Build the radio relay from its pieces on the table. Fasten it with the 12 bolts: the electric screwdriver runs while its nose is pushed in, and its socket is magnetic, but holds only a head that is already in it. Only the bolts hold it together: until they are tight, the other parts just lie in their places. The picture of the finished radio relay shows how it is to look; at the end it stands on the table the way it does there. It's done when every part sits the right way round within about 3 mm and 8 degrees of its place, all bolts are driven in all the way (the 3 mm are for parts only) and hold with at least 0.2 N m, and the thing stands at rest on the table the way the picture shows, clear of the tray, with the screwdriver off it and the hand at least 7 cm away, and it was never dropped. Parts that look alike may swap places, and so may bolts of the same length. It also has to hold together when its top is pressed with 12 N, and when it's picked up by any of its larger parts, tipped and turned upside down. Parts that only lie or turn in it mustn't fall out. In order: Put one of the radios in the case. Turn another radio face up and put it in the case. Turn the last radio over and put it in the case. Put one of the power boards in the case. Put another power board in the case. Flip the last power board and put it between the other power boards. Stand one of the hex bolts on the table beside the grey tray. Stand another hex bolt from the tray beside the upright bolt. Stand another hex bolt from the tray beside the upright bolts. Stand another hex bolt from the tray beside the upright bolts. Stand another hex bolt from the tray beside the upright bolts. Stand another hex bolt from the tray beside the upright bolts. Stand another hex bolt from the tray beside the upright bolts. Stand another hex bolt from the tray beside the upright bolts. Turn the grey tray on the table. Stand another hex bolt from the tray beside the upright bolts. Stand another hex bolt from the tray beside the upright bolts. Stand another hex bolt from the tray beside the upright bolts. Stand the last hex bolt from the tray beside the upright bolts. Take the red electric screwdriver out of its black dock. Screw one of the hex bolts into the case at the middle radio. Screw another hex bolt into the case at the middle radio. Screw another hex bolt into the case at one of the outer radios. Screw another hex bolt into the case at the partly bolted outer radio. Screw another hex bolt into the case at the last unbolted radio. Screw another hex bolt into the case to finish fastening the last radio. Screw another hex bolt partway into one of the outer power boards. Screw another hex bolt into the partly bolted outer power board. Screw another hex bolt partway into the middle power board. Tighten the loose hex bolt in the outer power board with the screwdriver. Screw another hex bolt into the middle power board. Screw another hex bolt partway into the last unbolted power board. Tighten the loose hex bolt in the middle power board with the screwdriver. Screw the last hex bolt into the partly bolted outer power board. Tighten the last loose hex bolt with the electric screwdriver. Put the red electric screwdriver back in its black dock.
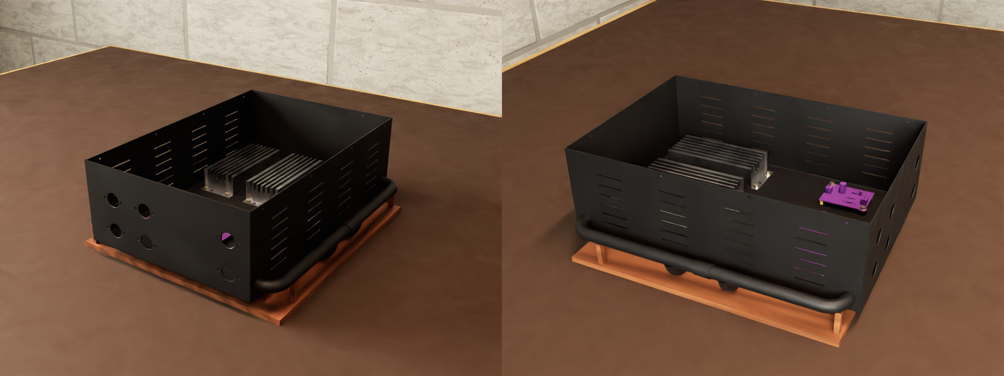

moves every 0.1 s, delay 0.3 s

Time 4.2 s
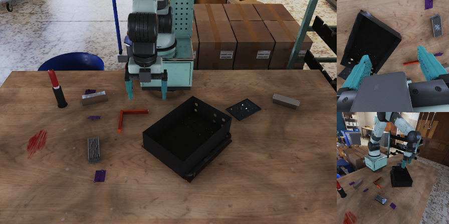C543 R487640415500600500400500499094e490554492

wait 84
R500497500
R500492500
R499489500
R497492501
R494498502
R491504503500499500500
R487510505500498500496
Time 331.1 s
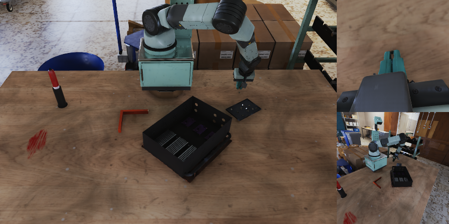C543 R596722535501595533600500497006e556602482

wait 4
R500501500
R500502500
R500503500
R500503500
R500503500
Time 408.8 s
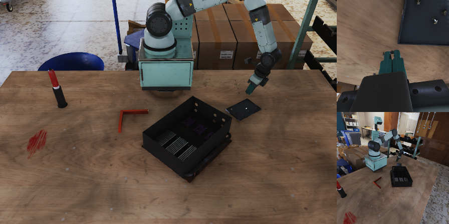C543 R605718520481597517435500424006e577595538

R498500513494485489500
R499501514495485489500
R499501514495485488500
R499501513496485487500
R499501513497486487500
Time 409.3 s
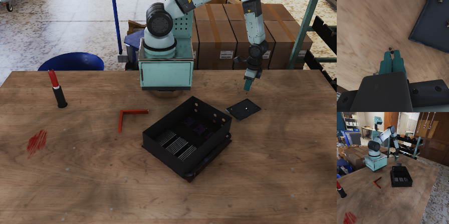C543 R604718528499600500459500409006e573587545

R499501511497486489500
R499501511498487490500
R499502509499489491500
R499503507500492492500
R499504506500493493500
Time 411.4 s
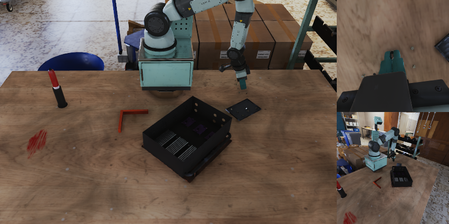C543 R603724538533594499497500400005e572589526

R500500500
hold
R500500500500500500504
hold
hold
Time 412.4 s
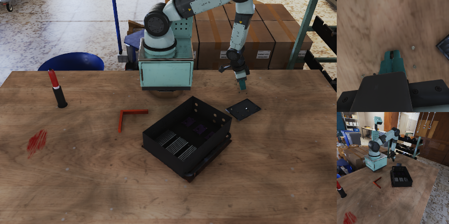C543 R603725538533594499497500400005e573590525

hold
hold
hold
hold
hold
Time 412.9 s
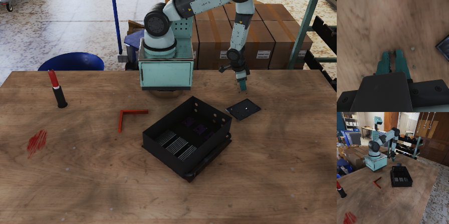C543 R603725538533594499497500400014e573590525

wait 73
R500499500
R500492500
R500485500500499501500
R500485498500496502500
R500491496500494503504
R500495494500492505500
R500496493499490506500
R501497491499487507500
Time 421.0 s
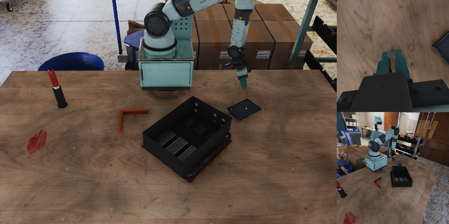C543 R603721538532595500499500400014e570585526

R500498491499486508500
R501499488498484509500
R501499487497483509500
R502499487497483509500
R502499488497483509500
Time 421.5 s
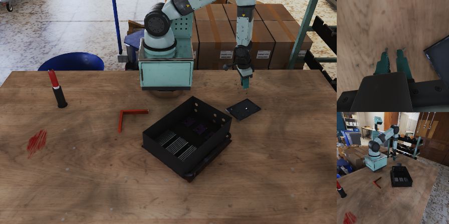C543 R603719534523597504516500401018e569583527

R503500488496483509500
R502501488495483509500
R502500488494483508500
R502499488494483507504
R502499488494483507500
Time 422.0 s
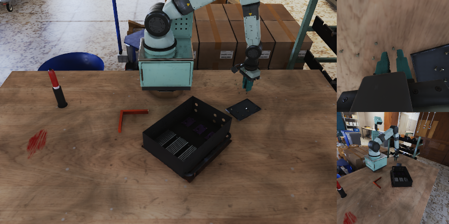C543 R604718527504600502547500412018e571584531

R502500487493483507500
R503500488493482507500
R503500489492483506500
R503500489492483506500
R503500489492483505500
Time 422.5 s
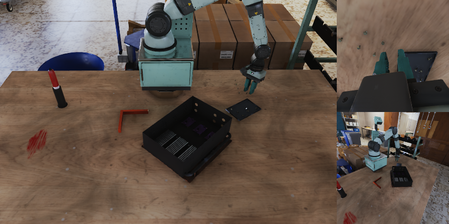C543 R605718521491599491572500430022e573588537

R503500489491483505500
R503500490491482504500
R502500490491483504500
R502500489491483503504e501508525
R503501490490483502500
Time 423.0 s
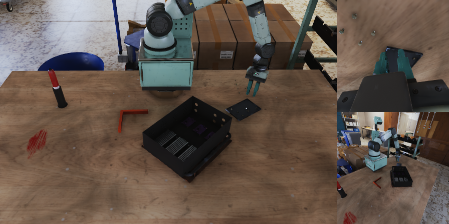C543 R607718515487596474590500455022e575592544

R503500491491484502500
R502500494494490501500e500504512
R501500497497496500497e500499498
R500500499499498500500
R501500497497494500500
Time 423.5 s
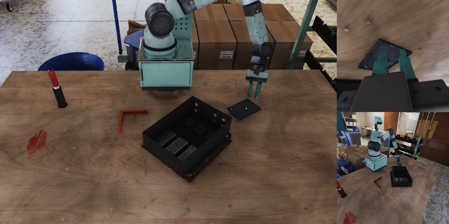C543 R608718510492589456599501484026e576596556

R502500494494488500500
R501500495494490500500e499504511
R501500497e501499495
Re501496485
R500500500500499500505e501496484
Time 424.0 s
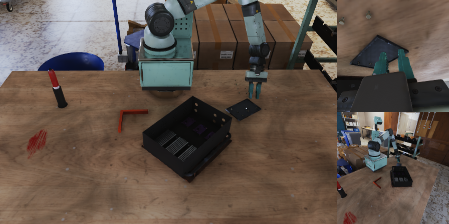C543 R609718508498586450600500496023e576597559

R501500497497495500500
R501500493494489500500
R502500494494489500496e499507519
Re500500500
R500500499e501495485
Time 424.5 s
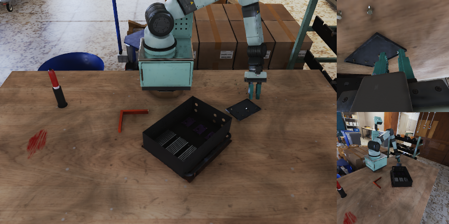C543 R609718507501584446600500502028e576596556

Re502494479
R500500498498496499500e501498491
R502499494494489499500
R502500494493488499504e499510526
Re500505510
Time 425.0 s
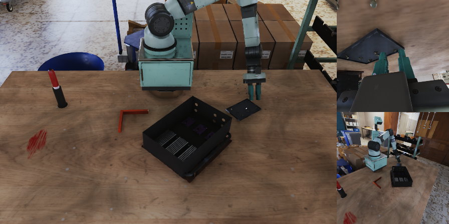C543 R609718505506581442599501512024e576596556

Re501498491
R500499498499497499500e501497491
R501500495495491498500
R502500492492485498500
R502500491491483497500
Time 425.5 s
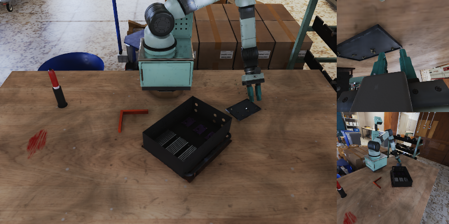C543 R610718503515577438597501524028e576598559

R501499490491483496500
R502500492492484495500
R502500493493484495500
R501500494494486496500
R501500496495489497500
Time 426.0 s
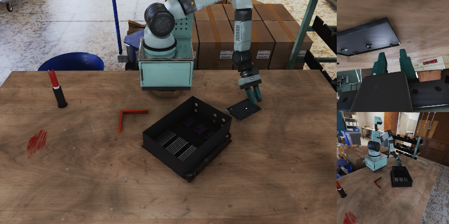C543 R610718499533568434589501545028e577601562

R501501496496491497500
R501501497497494498500
R500500498499497499500
hold
hold
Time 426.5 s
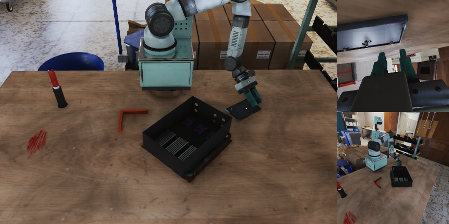C543 R611718497551559438577501564028e579605557

hold
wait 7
R501501500500500500493
R502503501
R503505501500499500493
R503505501500499500493
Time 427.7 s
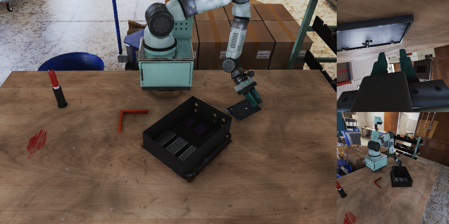C543 R611718496553558439575500566028e579606556

R501506500
R500506501500500500496
R499506500
R500504500
R500504500
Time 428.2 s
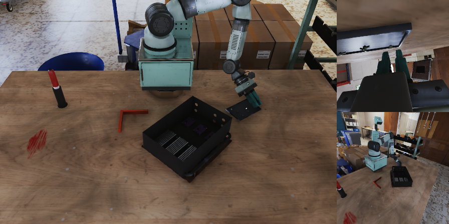C543 R612721497554558439575501566010e580608556

R501503501
R500503500
R500502500
R500503500
R500500500
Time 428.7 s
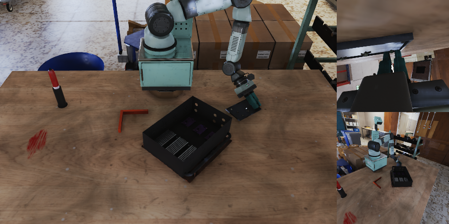C543 R612723497554558439575500566010e581610556

hold
hold
hold
hold
hold
hold
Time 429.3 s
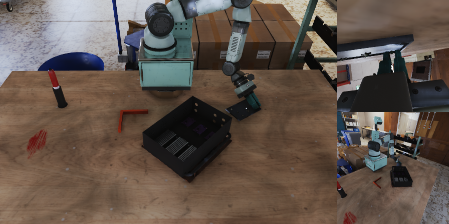C543 R612723497554558439575500566010e581611555

hold
hold
hold
R499500500
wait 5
Re501498491
hold
R500500500500500500497
hold
R500500500500500500497
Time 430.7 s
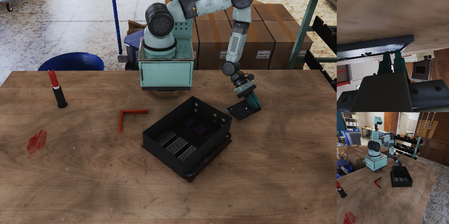C543 R612723497554558439575500566010e581610554

R500500500500500500497
hold
hold
hold
hold
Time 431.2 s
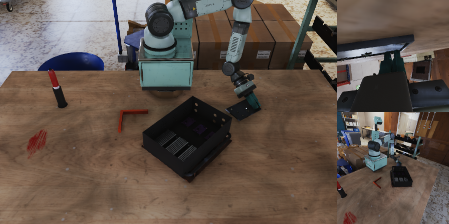C543 R612723497554558439575501567006e581610553

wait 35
R499495501
R499489502501501500500
R498488504502503501500
R497492505503506503500
R496495508504508504500
R495496509505510505500
R493497511507512505500
R492498513509514506500
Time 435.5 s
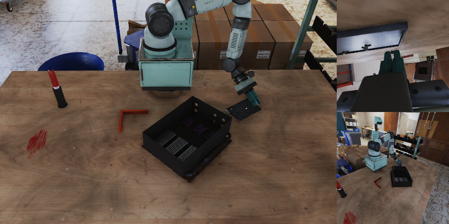C543 R611719498551560438577500564006e579605554

R492499515510515505500
R492500517511516505500e492489515
R491500517511516505500
R492499517511515504500
R491499517512516504500
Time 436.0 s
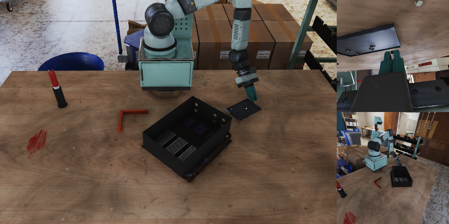C543 R608718504531572438589500546006e576597559

R491500516512516503500
R490500516512516502500
R490500517512517502500
R491500516512516501500
R492500516513516500500
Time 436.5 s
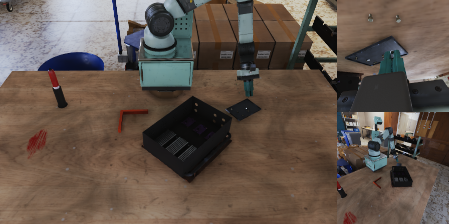C543 R603717513510585448598500520006e573590555

R493501516513516500500
R495500515512516499500
R498500515512516498500
R500500516512516498500
R502501515512516497500
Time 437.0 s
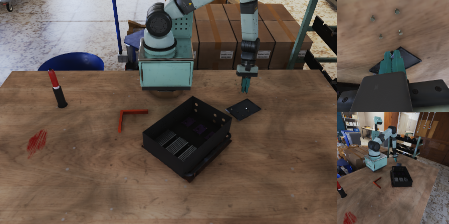C543 R599717521497594467600500491006e572586539

R503501514511516496500
R503501514511516495500
R503501515511516495500
R503501516511516494500
R504501515511516494500
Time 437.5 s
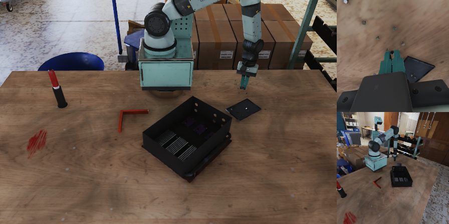C543 R599718529495599488593500463006e570585527

R504500515510515493500
R503501515510516493500
R503501516509515492500
R503502515508515492500
R503502513507513493504
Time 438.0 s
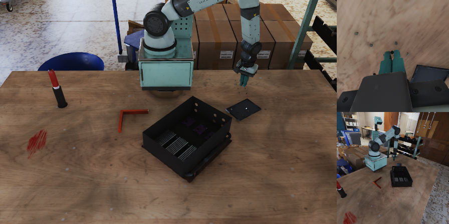C543 R601718537505600507579500439006e569584521

R503502511506511493500
R502503509504509494500
R501505508503507495500
R500509504502505497500
R500513502
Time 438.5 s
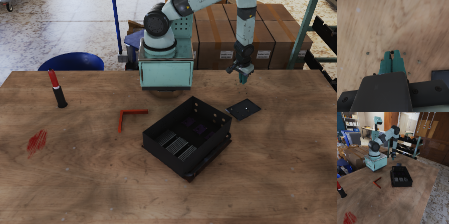C543 R603719544521596517561500421006e569584524

R501511500
R500505500500500500500
hold
hold
hold
